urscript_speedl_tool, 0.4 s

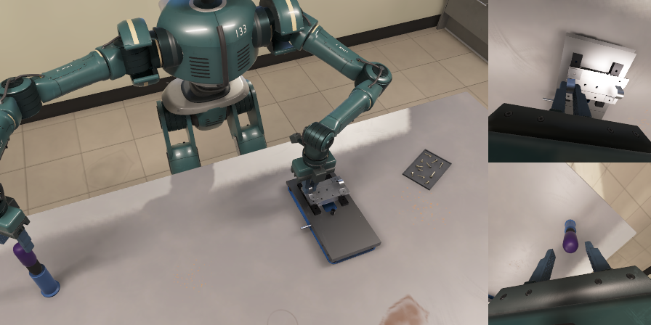R -513 852 518, 0 100 0, -95 0 32, 58. L 183 998 785, -1 100 1, 94 0 35, 13. Base. Camera 1091, 0 75 66, 100 0 0

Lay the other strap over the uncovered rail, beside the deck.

speedl(in_tool([0.000, 0.000, 0.000, 0.00, 0.00, 0.00]), a=5) # right
rq_move(120) # right
speedl(in_tool([0.000, 0.003, 0.025, -0.01, -0.03, -0.02]), a=5) # left
rq_move(255) # left
set_base([0.000, 0.000, 0.000])
